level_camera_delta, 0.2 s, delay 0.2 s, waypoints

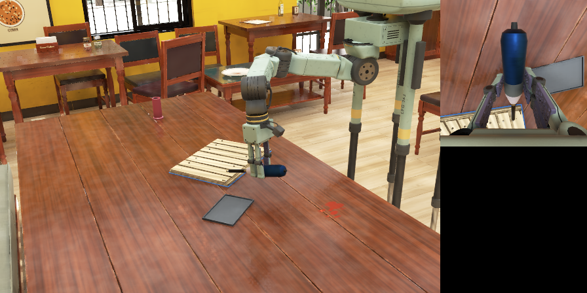R 96 602 1233, 7 99 -8, -67 -1 -75, 37. Base. Camera 690, -2 39 92, 100 5 0

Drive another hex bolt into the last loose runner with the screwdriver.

R443456492470541478483 B500500500
